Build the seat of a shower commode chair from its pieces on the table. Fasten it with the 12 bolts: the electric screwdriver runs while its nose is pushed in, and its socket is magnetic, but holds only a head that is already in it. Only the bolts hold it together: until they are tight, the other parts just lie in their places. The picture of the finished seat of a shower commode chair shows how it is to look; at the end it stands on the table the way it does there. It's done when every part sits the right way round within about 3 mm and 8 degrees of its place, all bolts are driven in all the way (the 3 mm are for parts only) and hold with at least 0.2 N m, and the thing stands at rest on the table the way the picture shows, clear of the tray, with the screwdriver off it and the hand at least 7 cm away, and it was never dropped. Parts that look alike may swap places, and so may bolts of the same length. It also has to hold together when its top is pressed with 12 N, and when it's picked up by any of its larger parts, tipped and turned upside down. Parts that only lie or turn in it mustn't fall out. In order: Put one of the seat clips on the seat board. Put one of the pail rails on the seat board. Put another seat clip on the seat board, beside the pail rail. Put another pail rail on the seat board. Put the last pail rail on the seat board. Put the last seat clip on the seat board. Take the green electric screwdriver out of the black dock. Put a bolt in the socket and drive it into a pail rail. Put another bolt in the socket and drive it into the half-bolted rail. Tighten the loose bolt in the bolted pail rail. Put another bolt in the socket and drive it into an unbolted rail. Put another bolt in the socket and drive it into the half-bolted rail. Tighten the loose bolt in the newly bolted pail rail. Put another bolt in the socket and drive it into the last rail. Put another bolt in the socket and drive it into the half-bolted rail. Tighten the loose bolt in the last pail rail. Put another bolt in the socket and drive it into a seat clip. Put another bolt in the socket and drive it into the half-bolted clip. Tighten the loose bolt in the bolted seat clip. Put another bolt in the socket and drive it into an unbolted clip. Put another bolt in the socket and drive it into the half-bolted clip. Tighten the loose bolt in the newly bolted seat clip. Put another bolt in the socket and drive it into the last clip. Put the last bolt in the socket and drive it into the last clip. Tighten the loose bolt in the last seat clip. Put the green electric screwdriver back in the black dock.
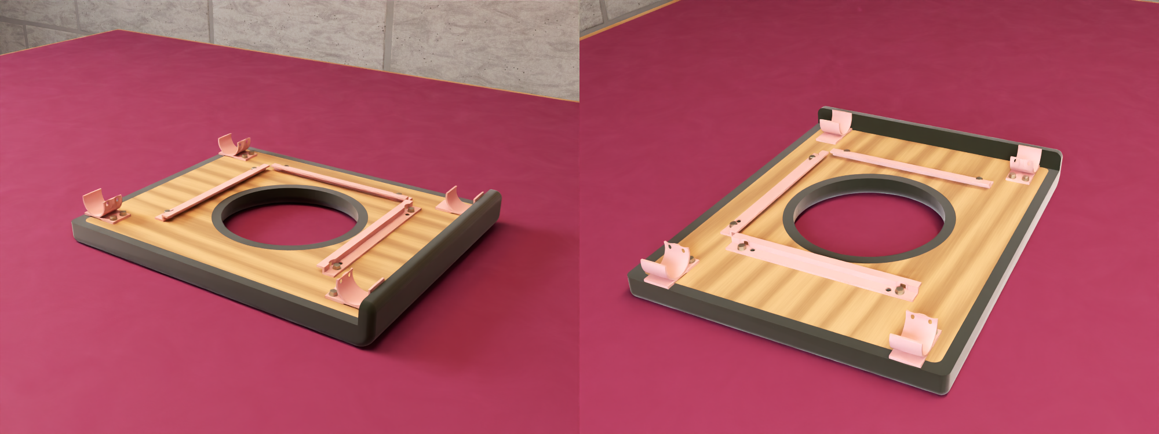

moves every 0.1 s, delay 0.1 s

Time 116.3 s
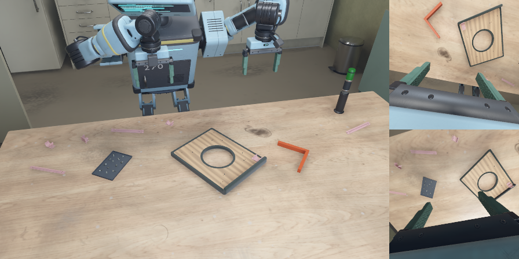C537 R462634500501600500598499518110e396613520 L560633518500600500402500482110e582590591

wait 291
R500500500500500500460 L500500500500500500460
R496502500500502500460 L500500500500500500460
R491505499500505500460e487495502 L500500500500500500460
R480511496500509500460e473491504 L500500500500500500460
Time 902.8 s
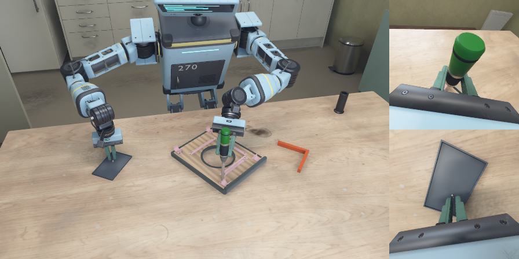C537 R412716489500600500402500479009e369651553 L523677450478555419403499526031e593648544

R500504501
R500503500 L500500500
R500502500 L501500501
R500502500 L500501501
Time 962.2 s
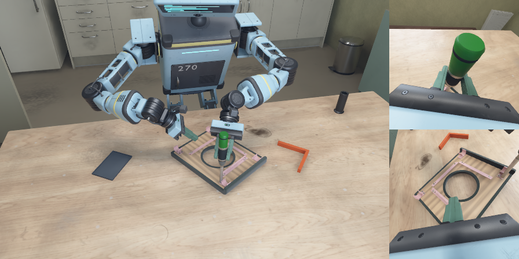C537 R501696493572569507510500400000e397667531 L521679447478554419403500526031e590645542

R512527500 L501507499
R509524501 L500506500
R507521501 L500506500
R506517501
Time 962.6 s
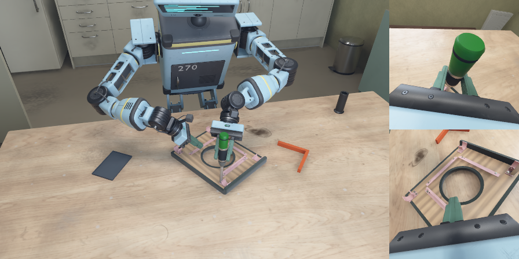C537 R505706494572569507510500400000e401672531 L521680447478554419403500526031e590646543

R504511499
R502508499
R501506499
R500506499
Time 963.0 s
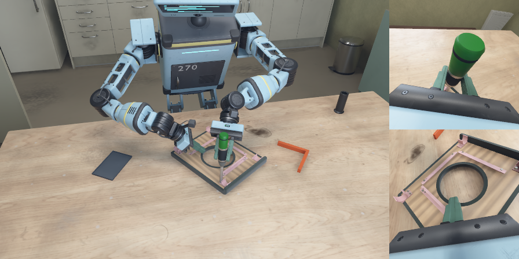C537 R507711494572569507510500400000e403674532 L521680447478554419403500526031e590646543

R500504499 L501506500
R499505500
L500506499
R499505500500500501500 L500506499
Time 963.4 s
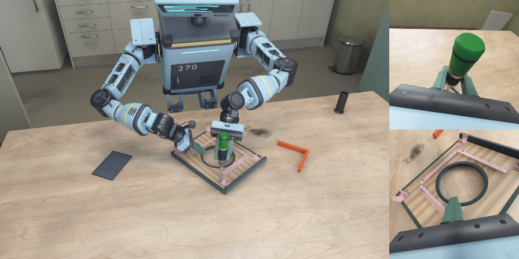C537 R507711494572569506509499400000e403674532 L521680448478554418403500526031e591646543

hold
L500506499
hold
L501507499
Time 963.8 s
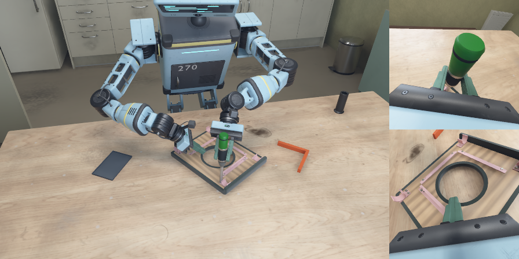C537 R507711494572569506509499400000e402674532 L521680448478554419403500526031e590646543

hold
hold
L500507499
hold
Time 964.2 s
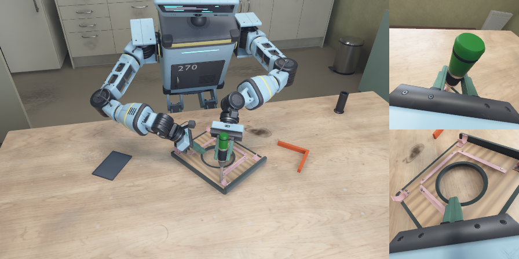C537 R507711494572569506509499400000e402674532 L521680448478554419403500526031e591646543

hold
hold
hold
hold
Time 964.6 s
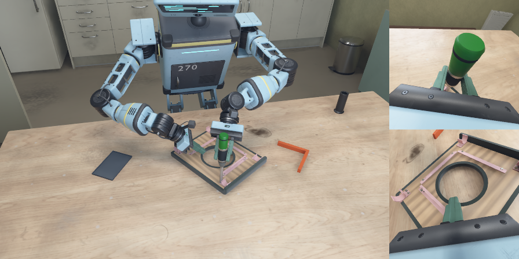C537 R507711494572569506509499400000e402674532 L521681448478554419403500526031e590646543

hold
hold
hold
hold
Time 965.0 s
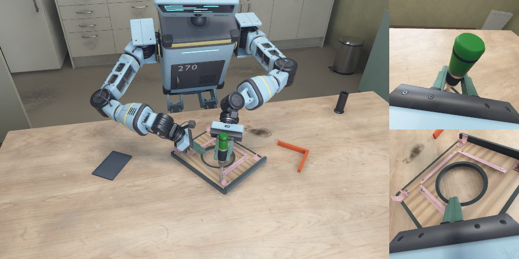C537 R507711494572569506509499400000e402674532 L521681448478554419403500526031e590646543

hold
hold
hold
hold
